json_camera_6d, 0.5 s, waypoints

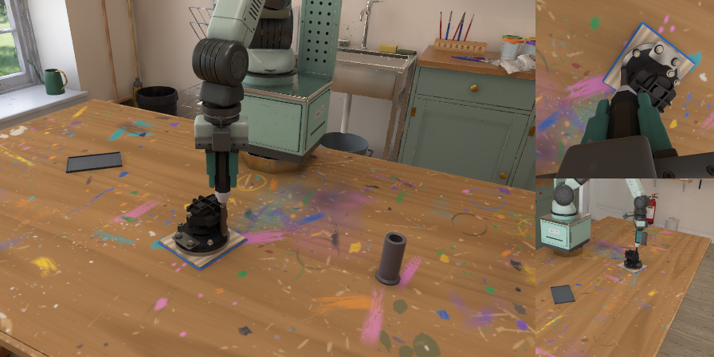R -87 1 809, -3 89 46, -100 1 -9, 30. Camera 545, 3 -88 -47
{"arm": {"position": [-0.087, 0.001, 0.809], "rotation": [0.080, 0.462, -0.883, -0.996, 0.007, -0.087], "gripper": 0.030}}

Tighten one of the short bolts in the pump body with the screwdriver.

{"arm": {"position": [-0.087, 0.006, 0.812], "rotation": [0.079, 0.462, -0.883, -0.996, 0.006, -0.086], "gripper": 0.000}}
